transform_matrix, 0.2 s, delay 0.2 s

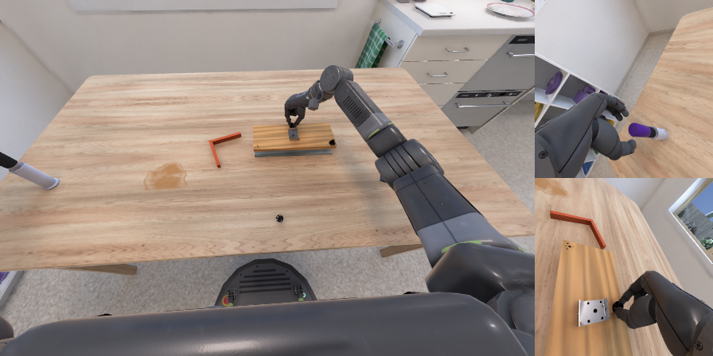R 658 -136 70, 1 1 -100, 58 82 1, 0, tips 15 36 124, 16 56 126, 6 45 63, -10 43 56, -22 41 51. L 472 728 274, -9 -4 -100, -48 -88 8, 45, tips 14 -17 124, 24 -76 126, 6 -77 126, -10 -40 66, -21 -40 59. Base. Head -3 53. Camera 110 -2 553, 53 -4 -85, -6 -100 1
right matrix: -0.817 0.577 0.006 0.658 0.577 0.816 0.010 -0.136 0.001 0.011 -1.000 0.070; gripper: 0.000; thumb: 0.015 0.036 0.124; index: 0.016 0.056 0.126; middle: 0.006 0.045 0.063; ring: -0.010 0.043 0.056; little: -0.022 0.041 0.051
left matrix: 0.875 -0.476 -0.090 0.472 -0.480 -0.876 -0.042 0.728 -0.059 0.080 -0.995 0.274; gripper: 0.045; thumb: 0.014 -0.017 0.124; index: 0.024 -0.076 0.126; middle: 0.006 -0.077 0.126; ring: -0.010 -0.040 0.066; little: -0.021 -0.040 0.059
base: 0.000 0.000 0.000
head: -0.059 0.922

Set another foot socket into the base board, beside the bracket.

right matrix: -0.817 0.577 0.006 0.658 0.577 0.817 0.010 -0.136 0.001 0.011 -1.000 0.070; gripper: 0.003; thumb: 0.015 0.034 0.124; index: 0.016 0.059 0.126; ring: -0.011 0.043 0.056; little: -0.021 0.041 0.051
left matrix: 0.875 -0.476 -0.089 0.472 -0.480 -0.876 -0.042 0.728 -0.058 0.079 -0.995 0.274; thumb: 0.015 -0.017 0.124
